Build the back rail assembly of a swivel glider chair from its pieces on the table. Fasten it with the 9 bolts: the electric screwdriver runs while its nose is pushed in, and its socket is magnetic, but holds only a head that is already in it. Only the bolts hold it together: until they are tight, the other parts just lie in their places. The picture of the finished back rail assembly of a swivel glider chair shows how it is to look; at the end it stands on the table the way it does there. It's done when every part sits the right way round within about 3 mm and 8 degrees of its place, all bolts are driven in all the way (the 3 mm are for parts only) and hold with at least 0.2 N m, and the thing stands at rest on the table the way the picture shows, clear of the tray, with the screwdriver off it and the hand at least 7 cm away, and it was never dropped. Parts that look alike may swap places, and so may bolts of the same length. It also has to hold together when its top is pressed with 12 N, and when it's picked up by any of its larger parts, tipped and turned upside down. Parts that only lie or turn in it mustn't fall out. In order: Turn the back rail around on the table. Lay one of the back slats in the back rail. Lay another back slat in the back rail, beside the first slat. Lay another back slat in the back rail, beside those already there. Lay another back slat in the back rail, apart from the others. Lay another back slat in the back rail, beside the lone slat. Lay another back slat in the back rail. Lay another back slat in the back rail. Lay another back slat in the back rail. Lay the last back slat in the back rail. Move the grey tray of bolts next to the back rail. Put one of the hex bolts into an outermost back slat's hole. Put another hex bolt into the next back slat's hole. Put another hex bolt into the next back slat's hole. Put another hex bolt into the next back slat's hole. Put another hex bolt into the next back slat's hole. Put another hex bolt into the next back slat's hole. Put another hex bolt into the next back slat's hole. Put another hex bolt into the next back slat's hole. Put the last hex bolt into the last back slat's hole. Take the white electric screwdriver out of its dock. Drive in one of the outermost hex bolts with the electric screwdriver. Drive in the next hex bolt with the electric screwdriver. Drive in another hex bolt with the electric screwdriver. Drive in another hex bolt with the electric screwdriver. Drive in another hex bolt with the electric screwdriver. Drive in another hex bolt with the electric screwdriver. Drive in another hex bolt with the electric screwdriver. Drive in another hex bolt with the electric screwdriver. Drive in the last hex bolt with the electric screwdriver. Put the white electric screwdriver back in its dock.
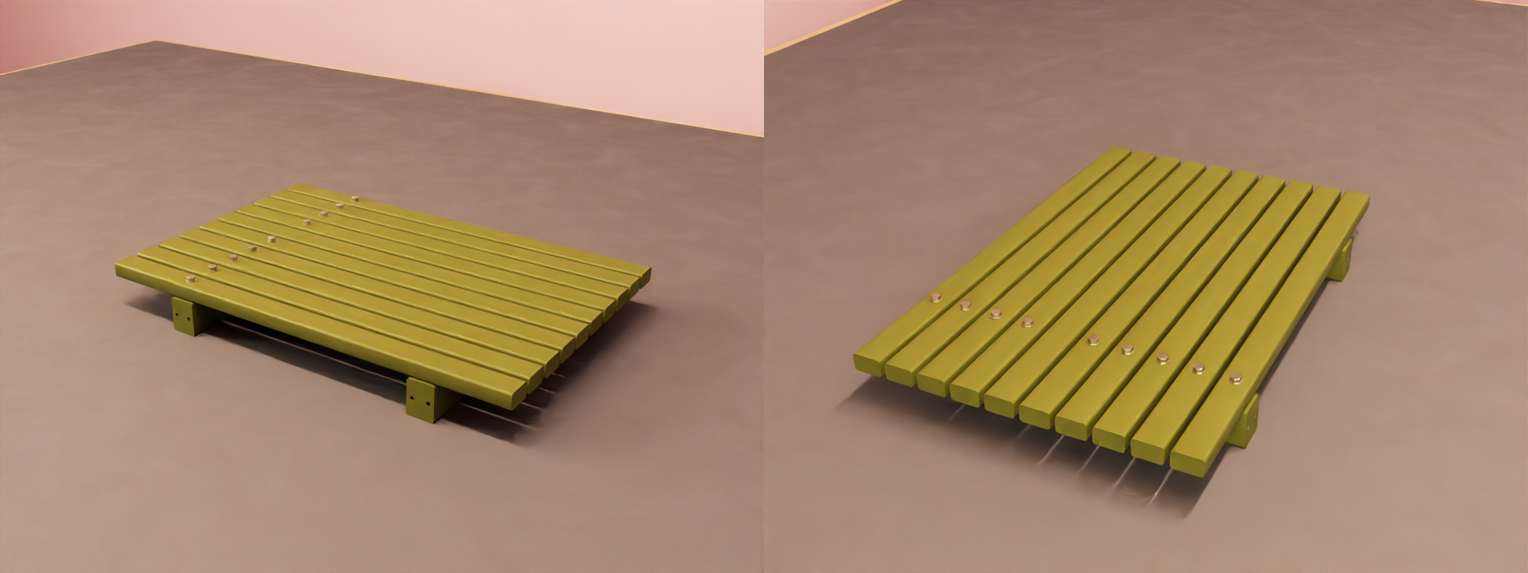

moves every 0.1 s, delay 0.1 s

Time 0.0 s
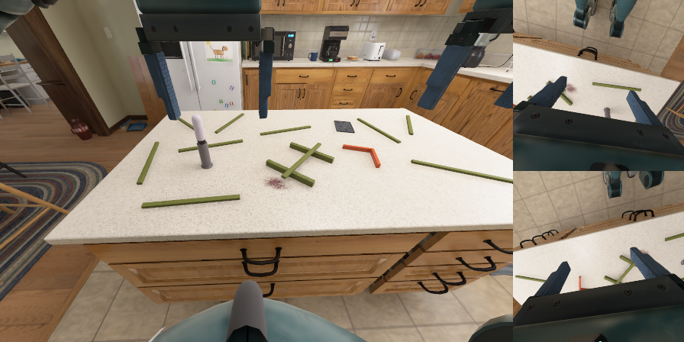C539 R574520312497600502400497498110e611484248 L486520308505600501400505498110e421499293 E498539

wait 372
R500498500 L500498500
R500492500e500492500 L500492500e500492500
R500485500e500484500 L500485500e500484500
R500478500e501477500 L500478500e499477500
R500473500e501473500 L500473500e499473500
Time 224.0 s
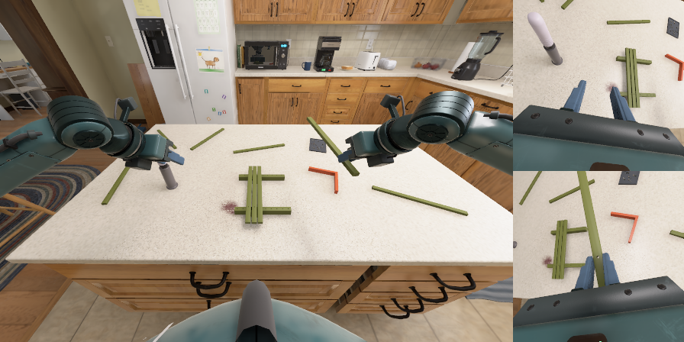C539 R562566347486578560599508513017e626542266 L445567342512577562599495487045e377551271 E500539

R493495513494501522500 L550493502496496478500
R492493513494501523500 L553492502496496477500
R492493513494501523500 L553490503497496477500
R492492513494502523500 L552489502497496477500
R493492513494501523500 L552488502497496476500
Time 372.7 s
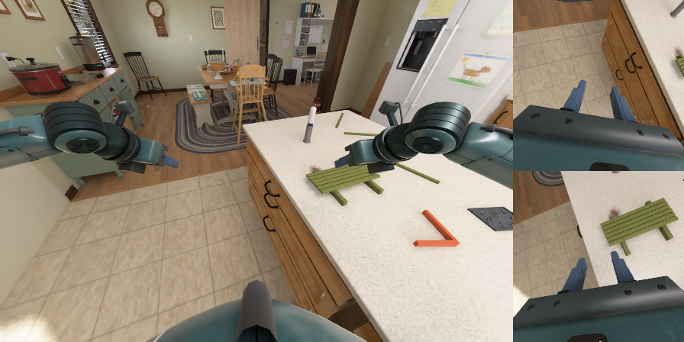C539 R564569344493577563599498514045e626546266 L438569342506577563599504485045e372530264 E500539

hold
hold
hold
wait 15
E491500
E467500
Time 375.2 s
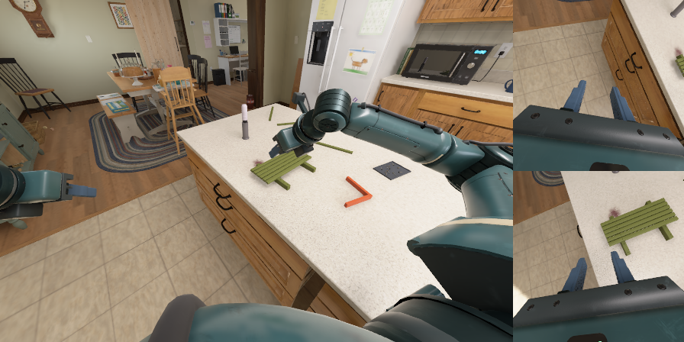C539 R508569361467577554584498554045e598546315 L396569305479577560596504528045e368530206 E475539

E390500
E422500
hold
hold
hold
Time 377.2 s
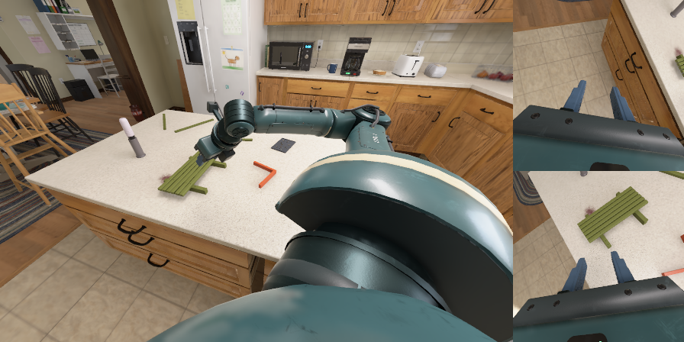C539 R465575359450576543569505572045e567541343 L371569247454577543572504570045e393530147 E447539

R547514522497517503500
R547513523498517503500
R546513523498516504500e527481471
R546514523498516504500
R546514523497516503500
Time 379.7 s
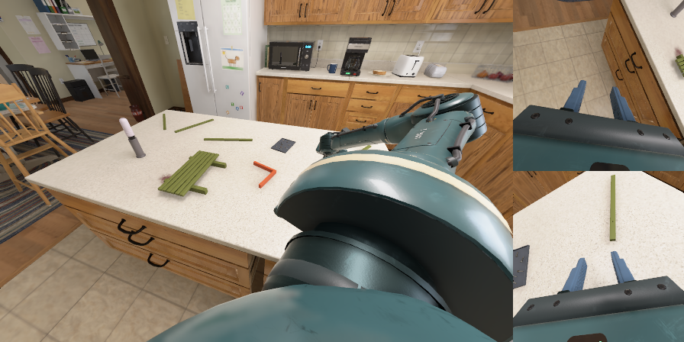C539 R594611414551565556573502432045e588530326 L371569247454577543572504570045e393530147 E447539

R530508513501511496500
R519506508501507498500
R510503504501504499500
hold
hold
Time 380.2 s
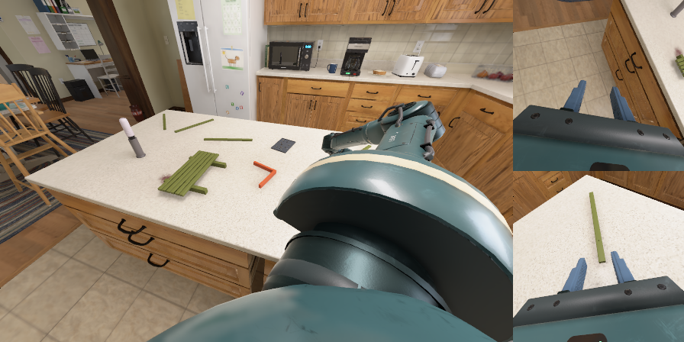C539 R608615420564561547560499420045e581536334 L371569247454577543572504570045e393530147 E447539

hold
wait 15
R500501501500500500497
R503505502
R506509504499500500492
R510515508
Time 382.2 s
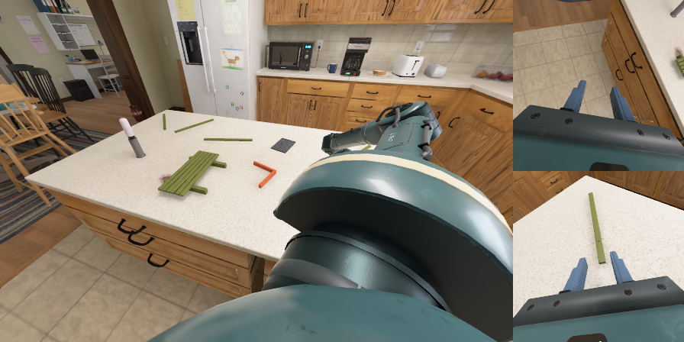C539 R609616420564561547559499419042e581537334 L371569247454577543572504570045e393530147 E447539

R512520511
R511521510
R508519507
R505515503
R503512502
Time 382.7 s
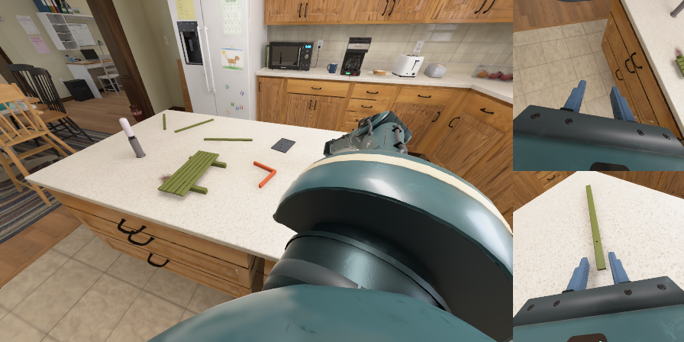C539 R614625424564561546559498420036e573544340 L371569247454577543572504570045e393530147 E447539

R501509501
R501506501
R500503500
R500501500
hold
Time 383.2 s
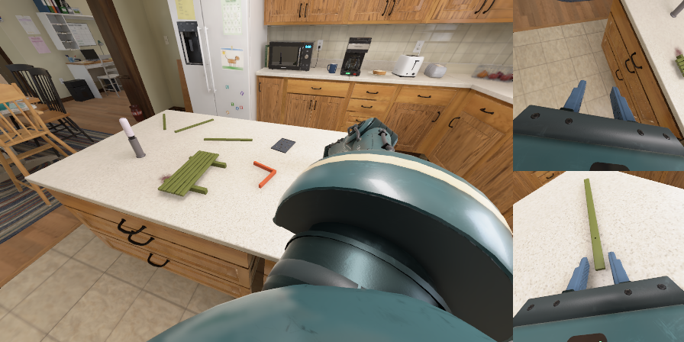C539 R615630425564561546559499420036e569548341 L371569247454577543572504570045e393530147 E447539

R500500500500500500476
R500500500
hold
hold
hold
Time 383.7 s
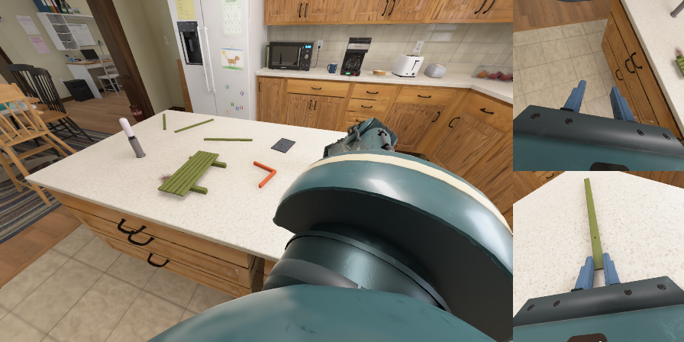C539 R615630425564561546559498420017e569548341 L371569247454577543572504570045e393530147 E447539

hold
R501500500500500500491
R501500500500500500492
R500500500500500500492
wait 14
R500498500
R500496500
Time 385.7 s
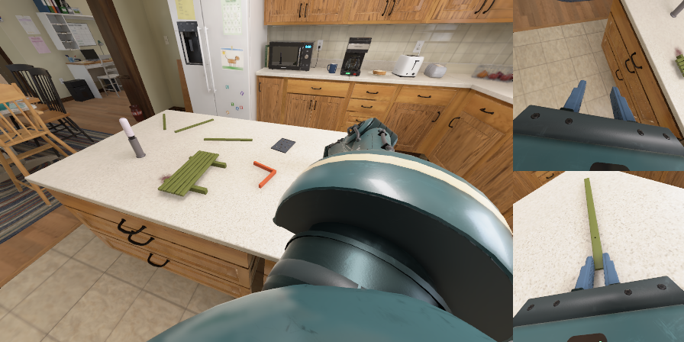C539 R615630425564561546559499420016e569548341 L371569247454577543572504570045e393530147 E447539

R501490500
R500482500
R500473500
R500466500
R498461500
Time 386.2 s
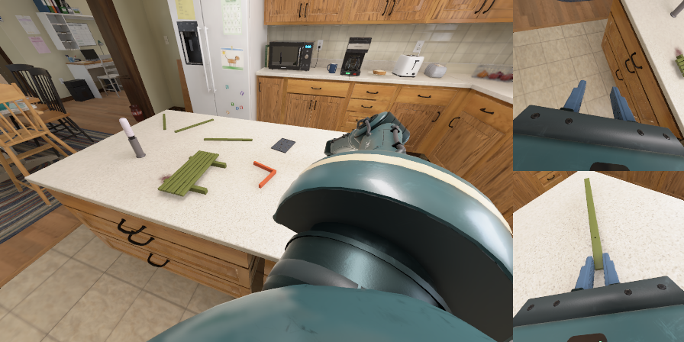C539 R615622425564562546559498420016e574543339 L371569247454577543572504570045e393530147 E447539

R494460498500498500500e523484482
R488464496499495500500
R479470492498492501500
R469478488498489501500e520486478
R460486483497486501500
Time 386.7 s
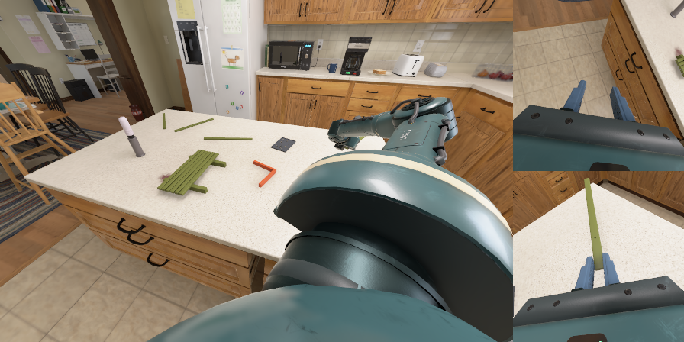C539 R610602423560563549565498424016e585532329 L371568247454577543572504570045e393529147 E447539

R454490480497484501500
R452491478496483501500
R451491478496483502500e511492483
R451492478496483502500
R452493479496483502500
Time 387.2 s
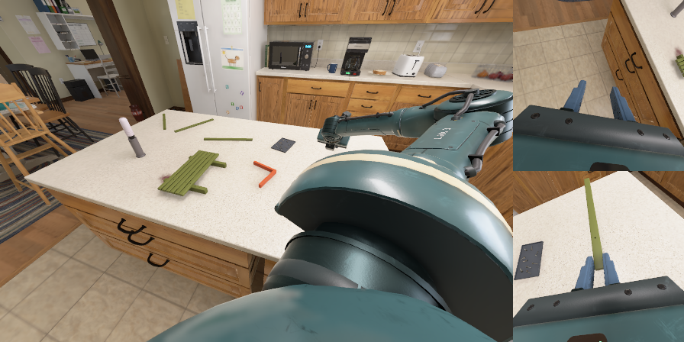C539 R586596413543567560584495446016e593527319 L371569247454577543572504570045e393530147 E447539

R453494478496484502500
R453493478496484502500e505496492
R452493477496483502500
R453493478496483502500
R452494479496483502500e500500499
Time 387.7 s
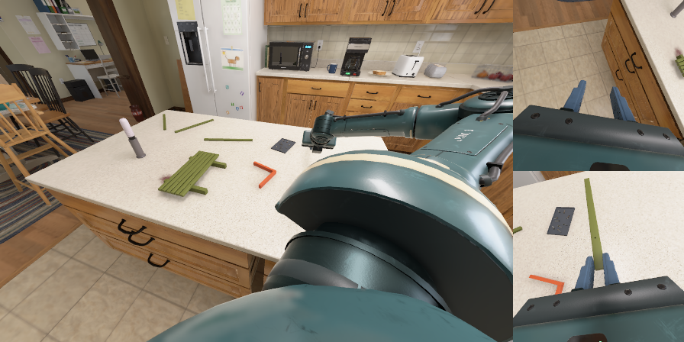C539 R561592402521573565596496474016e596525313 L371569247454577543572504570045e393530147 E447539

R452493479496484502500
R453492479497484502500
R453491479498484502500
R452490479499484502500e497505507
R452489479500484502500
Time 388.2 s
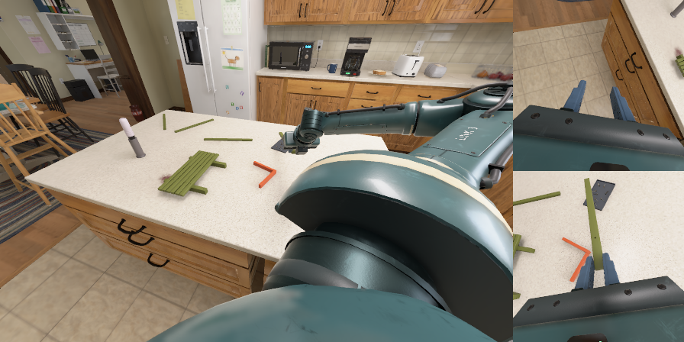C539 R535588391499577563600498505016e595523315 L371569247454577543572504570045e393530147 E447539

R451489478502484503500
R452489478504485503500
R454489479505485503500
R455490479504485503500e491511515
R453490479504485503500
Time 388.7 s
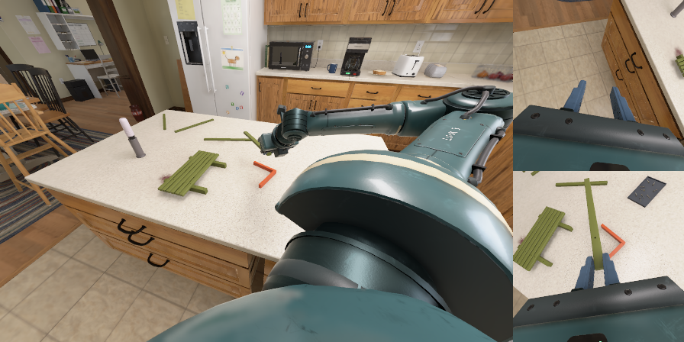C539 R509582380477574563594501533016e592526321 L371569247454577543572504570045e393530147 E447539

R452489479505485504500
R451488478505485504500
R452488478504485503500
R453489477504485503500
R454490477505485504500
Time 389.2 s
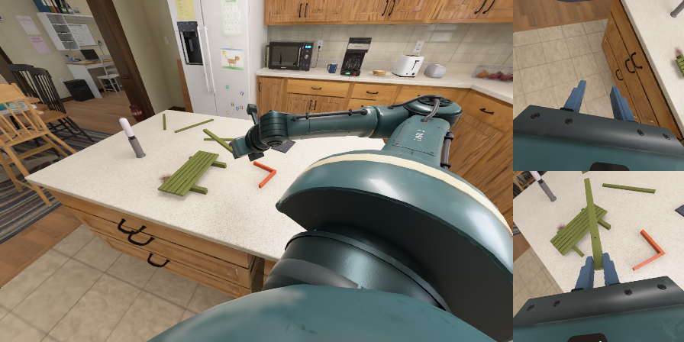C539 R483576369456568559582502558016e583533332 L371569247454577543572504570045e393530147 E447539

R454490476505485504500
R454490476504485503500
R453489477504486503500
R456488479504486504500
R462490481504488503500
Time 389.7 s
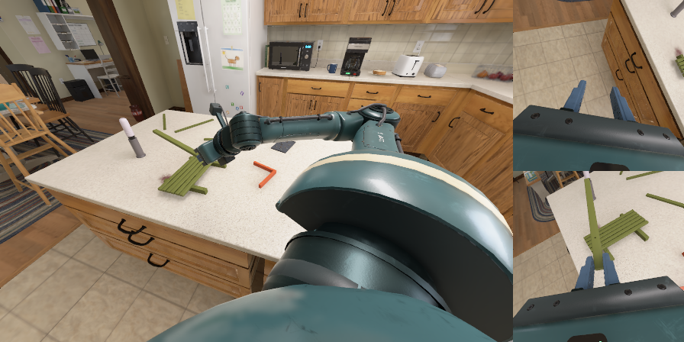C539 R457571357438560549563501578016e566541344 L371569247454577543572504570045e393530147 E447539

R470492485503490503500
R478495489502493502500e483502506
R488497494502496501500
R495499497
R499500499
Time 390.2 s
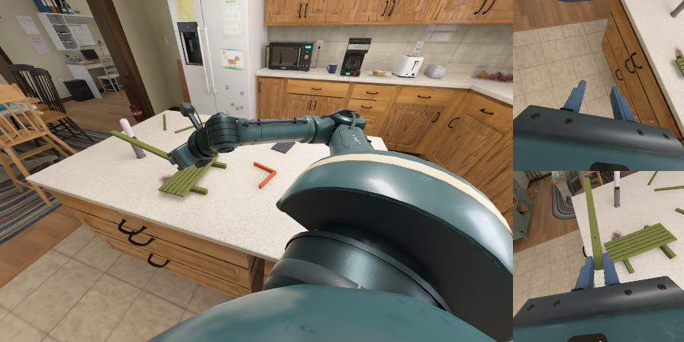C539 R442568350428556541549499587016e554546349 L371570247454577543572504570045e393530147 E447539

R500499500500500501500
hold
hold
hold
E511500
E536500
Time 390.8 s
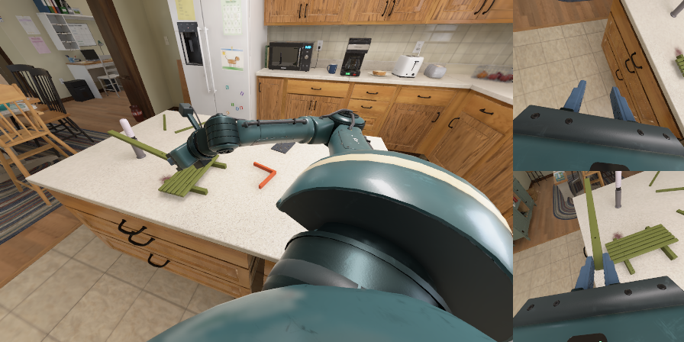C539 R442568350428555541549499587016e554546349 L371570247454577543572504570045e393530147 E447539

E569500
E602500
E625500
E634500
E628500
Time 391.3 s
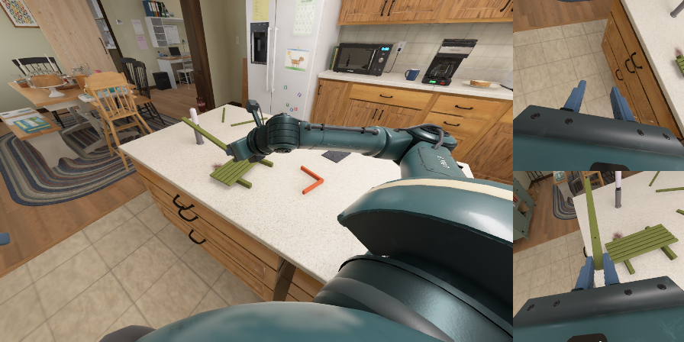C539 R491568362448555565577499563016e595546320 L387570292473577557592504539045e372530191 E468539

E608500
E575500
hold
hold
hold
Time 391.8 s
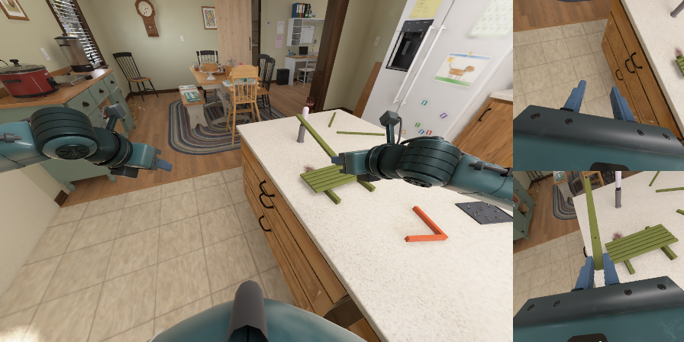C539 R561568348488555582599499515016e629546259 L436570340505577563599504487045e371530261 E499539

hold
hold
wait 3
B501502497
B503505493
B506508488
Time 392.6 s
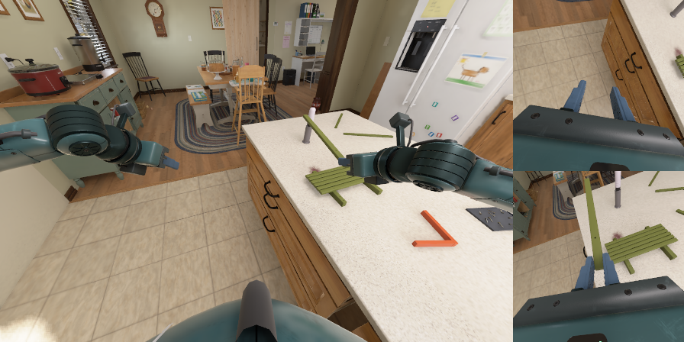C539 R563568347489555583599499514016e630546257 L438570342506577563599504485045e372530263 E500539

B508510483
B510513478
B512516473
B514519469
B516522465
